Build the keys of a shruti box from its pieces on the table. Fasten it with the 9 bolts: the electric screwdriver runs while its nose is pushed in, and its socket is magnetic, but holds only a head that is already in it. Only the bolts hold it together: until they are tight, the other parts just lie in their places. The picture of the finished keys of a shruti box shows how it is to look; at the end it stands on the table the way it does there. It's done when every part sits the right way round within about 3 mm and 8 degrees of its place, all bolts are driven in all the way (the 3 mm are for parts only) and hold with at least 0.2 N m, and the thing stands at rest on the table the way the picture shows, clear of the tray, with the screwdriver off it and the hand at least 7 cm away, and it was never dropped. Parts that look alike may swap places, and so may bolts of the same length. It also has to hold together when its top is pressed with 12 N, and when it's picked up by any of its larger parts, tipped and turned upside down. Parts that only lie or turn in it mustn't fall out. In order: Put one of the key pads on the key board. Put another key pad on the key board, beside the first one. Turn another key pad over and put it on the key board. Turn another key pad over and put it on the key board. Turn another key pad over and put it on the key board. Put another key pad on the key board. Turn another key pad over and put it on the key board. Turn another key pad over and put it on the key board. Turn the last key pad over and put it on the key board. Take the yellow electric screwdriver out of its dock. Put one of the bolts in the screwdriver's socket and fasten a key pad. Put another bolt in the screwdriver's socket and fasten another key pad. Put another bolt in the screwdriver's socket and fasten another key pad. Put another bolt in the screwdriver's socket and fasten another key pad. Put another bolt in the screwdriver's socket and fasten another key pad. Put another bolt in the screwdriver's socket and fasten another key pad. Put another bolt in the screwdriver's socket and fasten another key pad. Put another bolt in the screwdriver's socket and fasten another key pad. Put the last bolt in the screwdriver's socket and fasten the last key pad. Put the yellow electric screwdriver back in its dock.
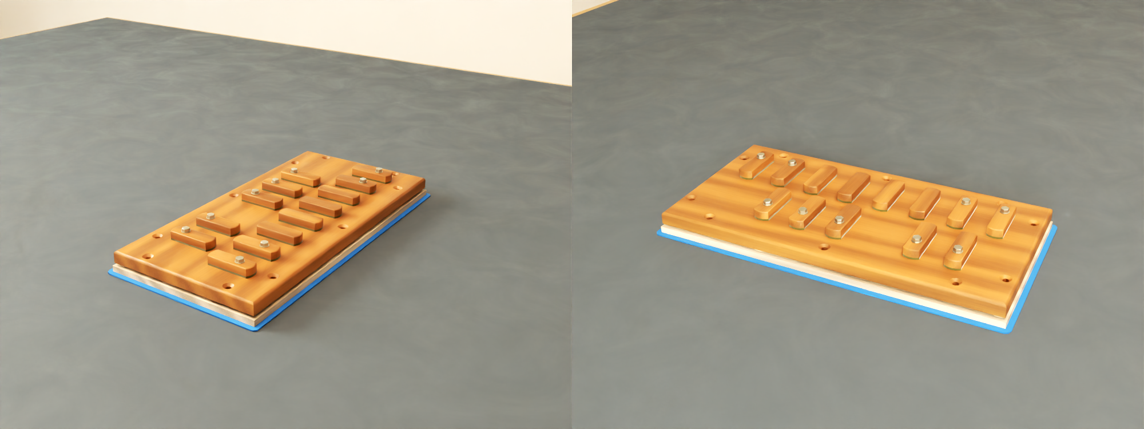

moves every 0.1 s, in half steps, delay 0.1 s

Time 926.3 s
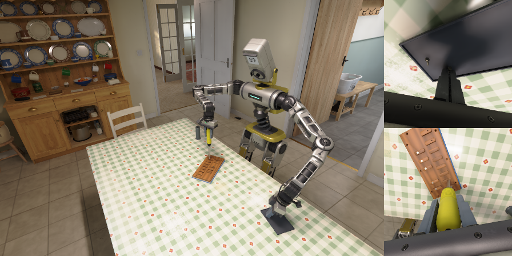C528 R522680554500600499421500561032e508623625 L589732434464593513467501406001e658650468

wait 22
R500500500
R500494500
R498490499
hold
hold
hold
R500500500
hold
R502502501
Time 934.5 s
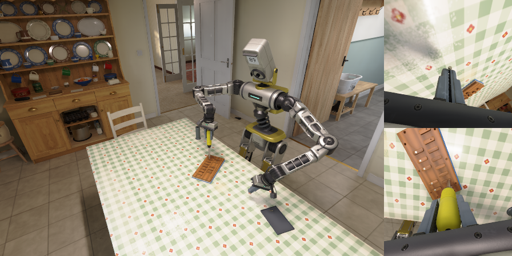C528 R522683554499600500420500561032e508625625 L571720468451581530414449496001e664649469

R499510502 L464492577469568537500
R500510500 L464490577468566539500
L461486578467564543500
L459486580467562545500
R500510500 L458488582465562544500
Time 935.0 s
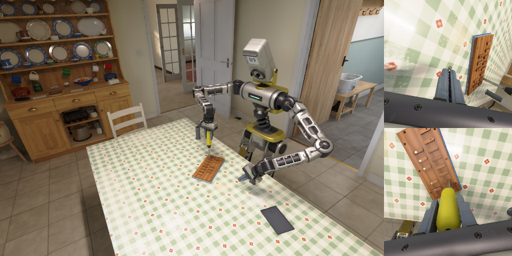C528 R522684554500600500421500561032e508625625 L561717490444572540455432558001e661655472

L459488580462560545500
L460488576461558549500
R499510502 L460488576461556551500
L464490577461554549500
L464490577461550551500
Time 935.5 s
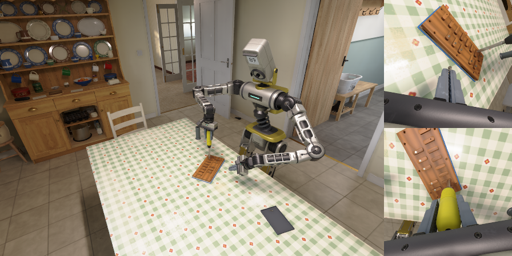C528 R522684554500600500420500561032e508625625 L549714511438561549523455586001e655664476

L463492579460548553500
R498512499 L470492568467540545500
L478492548474528532500
L487496525486516519500
R500512500 L493500509495506509500
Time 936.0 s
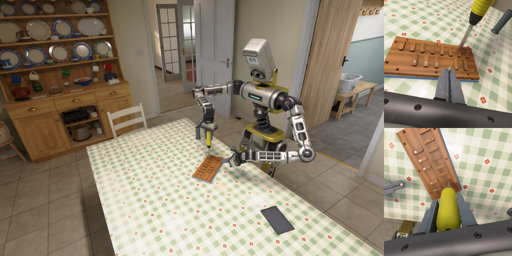C528 R522684554500600500420500561032e508625625 L542712528435552555563497578001e648671481

L499500502499502502500
hold
R499512502
hold
hold
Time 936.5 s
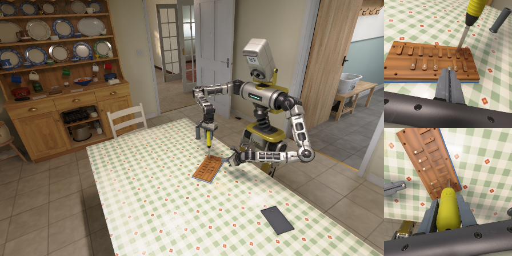C528 R522684554500600500420500561032e508625625 L541711529434551556564499577001e647672481

R500510500
hold
hold
hold
hold
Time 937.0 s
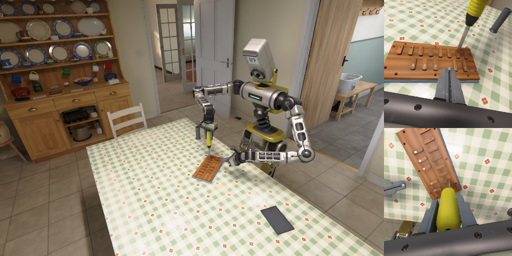C528 R522684554500600500420500561032e508625625 L541711529434551555564499577001e647672481

R499510502
hold
R498510501
hold
hold
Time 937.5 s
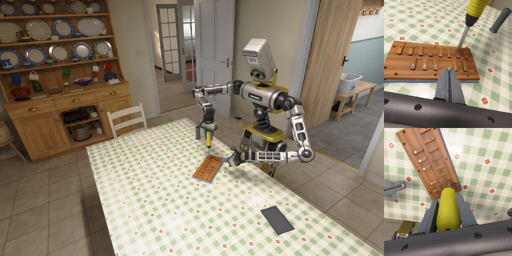C528 R522685554500600500420500561032e508625625 L541711529434551555564499577001e647672481

hold
hold
hold
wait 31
R500500500
R500488500
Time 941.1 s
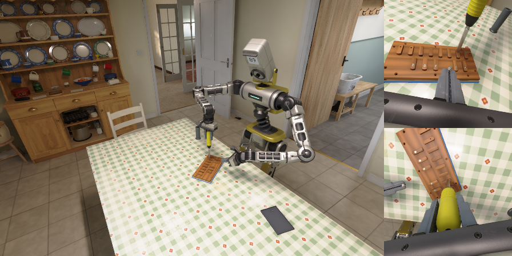C528 R522685554500600500420500561032e508625625 L541711529434551555564499577001e647672481

R500472500
R502454499
R517440484 L500500500
R535440466
R548438447
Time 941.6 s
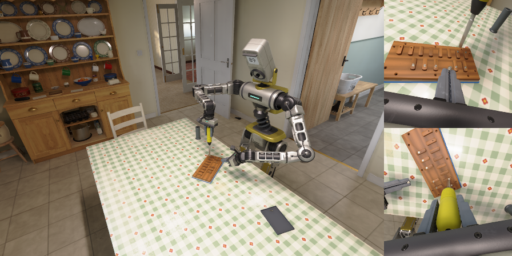C528 R523676553500600499421500561032e508621624 L541712529434551555564499577001e647672481

R556442435
R559444430498500501500
R556450433
R549462443
R539478457
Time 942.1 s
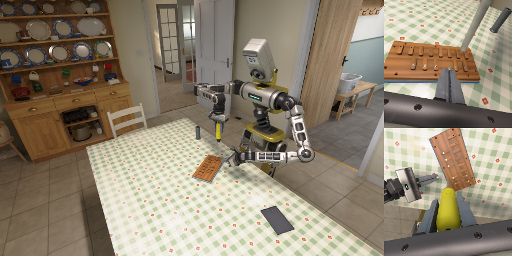C528 R538661537499600499420500561032e512614604 L541712529434551555564499577001e647672481

R522498473
R509516490
R501516498
hold
hold
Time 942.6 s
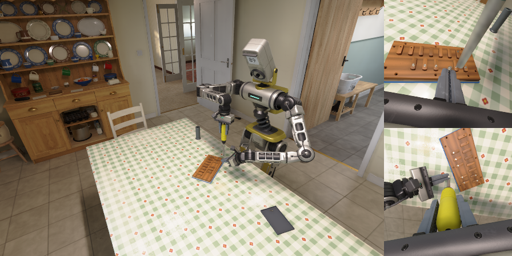C528 R543661530499600499421500561032e515613597 L541712529434551556564499577001e647672481

hold
hold
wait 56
R498502499500492500500
R495506496500476500500
R491510495500464500500
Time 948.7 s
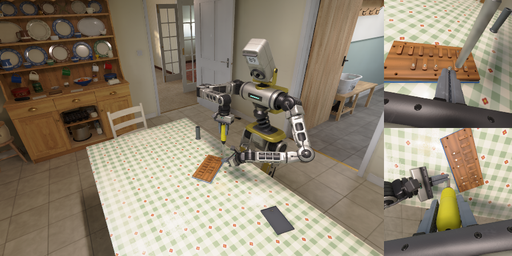C528 R543661530499600499418500557032e515614597 L541712529434551556564499577001e647672481

R491512493500460500500
R491512493500468500500
R497508497500484500500 L500498500
R501504498
R500502500
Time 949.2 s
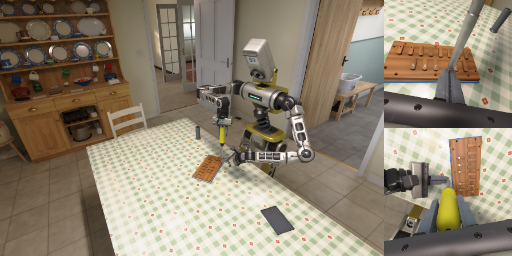C528 R541664529500600499406500534032e515616596 L541712529435551556564499577001e647672481

R498502499500502500500
R496500501500508500500
R498500499500514500500
R501500498499516502500
R502500499501514502500
